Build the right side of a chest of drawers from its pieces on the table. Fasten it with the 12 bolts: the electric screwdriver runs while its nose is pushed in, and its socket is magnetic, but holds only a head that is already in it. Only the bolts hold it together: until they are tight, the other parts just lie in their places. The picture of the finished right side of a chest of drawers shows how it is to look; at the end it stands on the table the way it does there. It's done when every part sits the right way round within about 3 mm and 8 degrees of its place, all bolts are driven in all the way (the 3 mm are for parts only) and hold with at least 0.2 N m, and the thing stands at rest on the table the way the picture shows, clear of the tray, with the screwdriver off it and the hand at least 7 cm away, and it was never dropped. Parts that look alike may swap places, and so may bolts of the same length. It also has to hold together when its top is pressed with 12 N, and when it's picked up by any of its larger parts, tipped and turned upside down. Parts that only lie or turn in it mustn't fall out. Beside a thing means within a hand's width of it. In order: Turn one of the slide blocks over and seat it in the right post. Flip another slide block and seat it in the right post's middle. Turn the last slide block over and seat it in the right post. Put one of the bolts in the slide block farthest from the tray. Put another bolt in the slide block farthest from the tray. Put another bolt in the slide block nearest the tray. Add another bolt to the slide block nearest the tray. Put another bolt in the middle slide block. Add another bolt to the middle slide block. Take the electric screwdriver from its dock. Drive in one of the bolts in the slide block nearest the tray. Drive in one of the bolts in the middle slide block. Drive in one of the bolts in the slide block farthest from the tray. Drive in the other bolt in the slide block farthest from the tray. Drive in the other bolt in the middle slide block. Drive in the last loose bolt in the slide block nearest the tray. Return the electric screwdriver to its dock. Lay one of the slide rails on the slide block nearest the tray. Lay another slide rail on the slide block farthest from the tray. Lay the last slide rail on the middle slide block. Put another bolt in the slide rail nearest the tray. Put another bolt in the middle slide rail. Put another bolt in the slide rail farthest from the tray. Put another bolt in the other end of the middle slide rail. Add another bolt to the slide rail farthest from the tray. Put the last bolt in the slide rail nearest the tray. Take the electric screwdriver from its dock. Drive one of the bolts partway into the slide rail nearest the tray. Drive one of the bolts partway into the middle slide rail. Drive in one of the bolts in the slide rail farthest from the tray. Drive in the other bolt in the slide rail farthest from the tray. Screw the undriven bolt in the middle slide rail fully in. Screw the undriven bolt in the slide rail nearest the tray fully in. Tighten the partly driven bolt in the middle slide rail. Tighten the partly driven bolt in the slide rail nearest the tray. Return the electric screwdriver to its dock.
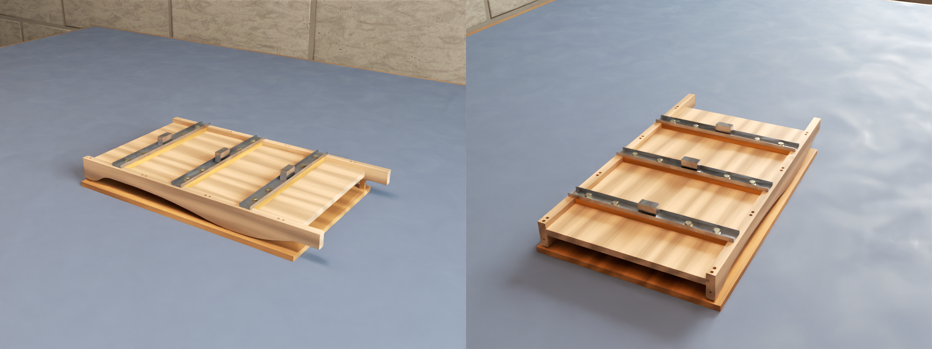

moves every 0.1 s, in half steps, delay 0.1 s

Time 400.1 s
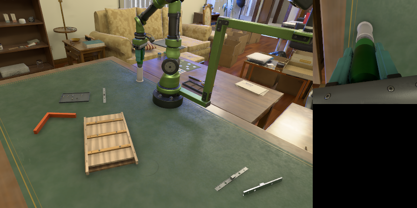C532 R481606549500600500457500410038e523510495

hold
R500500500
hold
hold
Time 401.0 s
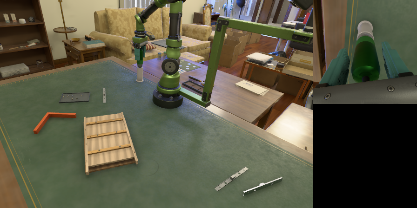C532 R481602549500600500457500410058e525510495

R494424494
R485432482498504499500
R470450464498512499500
R455472446500520500500
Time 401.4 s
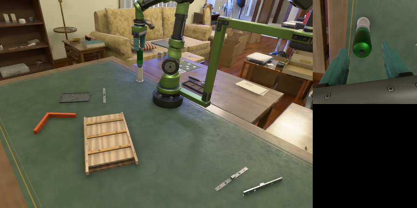C532 R480586547500600500456500410058e533510494

R445492431500526500500
R441508423500530500482
R441520423498530499500
R444532425499530502500
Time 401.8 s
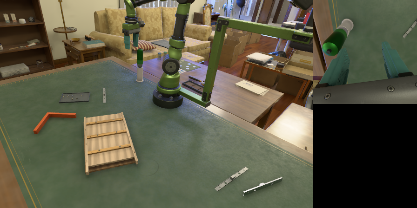C532 R468583533500600500440501420058e534510493

R447542425499530502500
R450546427500530500500
R454550429500530500500
R457556431499530502500
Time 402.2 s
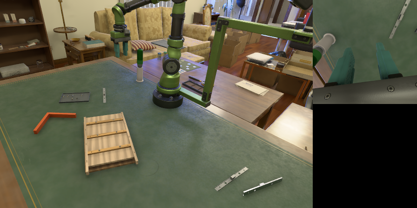C532 R457592517501600500424501435040e526510493

R459560432499530502500
R461562433499530502500
R462566434499530502500
R464564435499530502500
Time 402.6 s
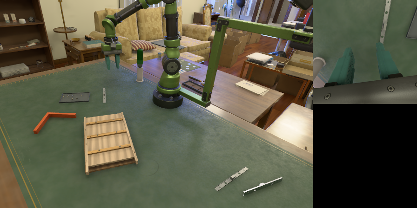C532 R448604501501600500411501454040e515510491

R464556435499526502500
R468544444499522502500
R478528462499514502500
R487514479
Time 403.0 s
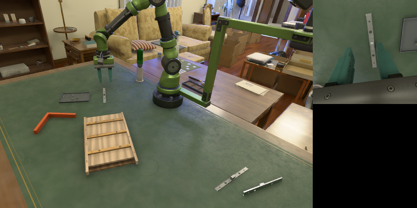C532 R440617487501600500404501473040e502513487

R493506491500502500500
hold
hold
R502498501
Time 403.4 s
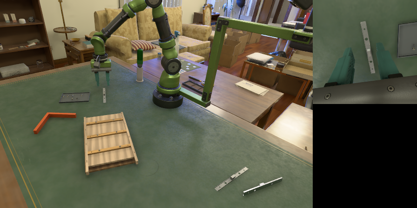C532 R438619485501600500403501476040e500514485

hold
hold
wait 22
R500502500
R497508505
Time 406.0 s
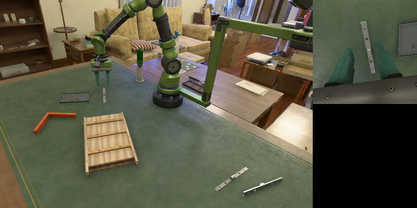C532 R439619485501600500403500476040e500514486

R496516511500500500480
R493528524
R492544533
R489554538
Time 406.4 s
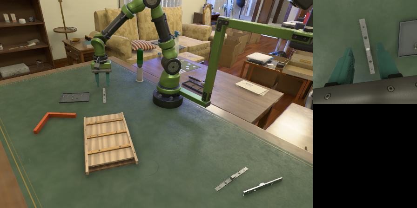C532 R438622487501600500403501476040e497515486

R489556538
R491550532
R491542523
R495530513
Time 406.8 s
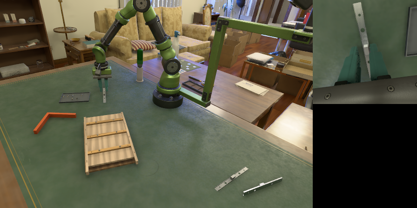C532 R436634495501600500403501476020e487519487

R500520504
R500514500
R500508500
hold
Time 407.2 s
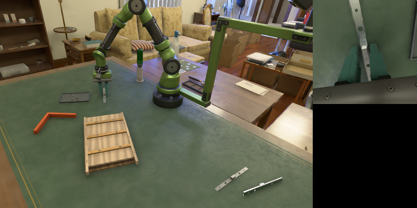C532 R435639497501600500403501476020e483522488

hold
R500500500500498500480
hold
hold
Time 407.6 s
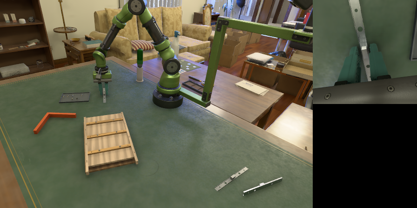C532 R435640497500600500403500475020e483522488

hold
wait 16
R500498500
R500494500
R500486496500502500500
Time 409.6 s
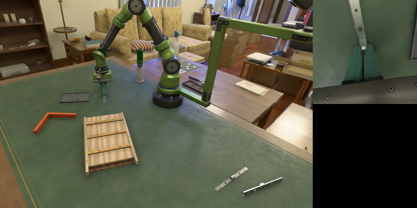C532 R435640497500600500403500475007e483522488

R502470485500508500500
R506458471500518500500
R510450448500530500500
R511448430500542500500
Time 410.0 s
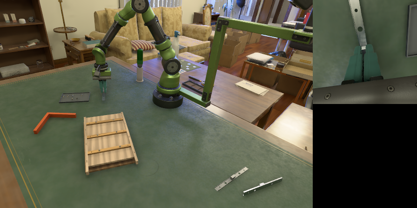C532 R436634493500600500402500482007e488519486

R512454417500550500500
R512460412500554500500
R514466409500554500500
R515470407500554500500
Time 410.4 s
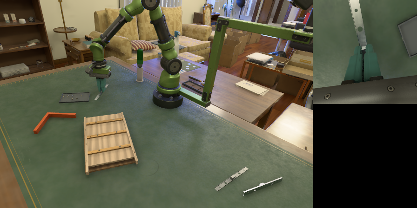C532 R438623476500600500402500518007e497515480

R516476405498554499500
R516482405498554499500
R517488403500554500500
R517492403500556500500
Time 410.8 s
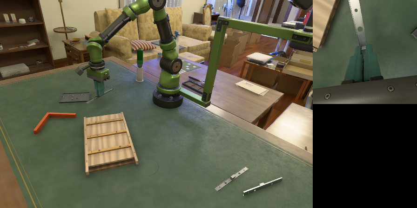C532 R442618455500600500417500555007e502515474

R515498404500556500500
R513502406498554499500
R513506410497548501500
R513510419499542502500e506518450
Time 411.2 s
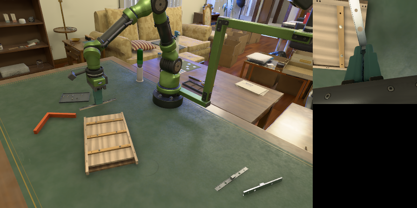C532 R445617437501600500442500581007e502517465

R509510441500530500500e514518448
R505508464500516500500e518516457
R503504483
hold
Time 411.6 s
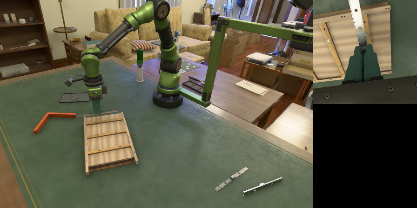C532 R448619421500600500467500594007e505521455

hold
hold
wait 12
R502502501
R502506504
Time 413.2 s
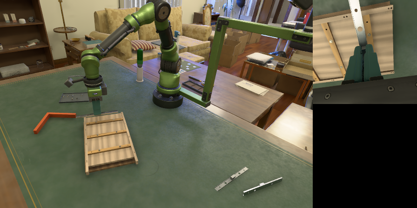C532 R448619420500600500467500594007e505522454

R507512509e510502492
R513520513
R516528516e514504488
R516530516500502500500e515506483
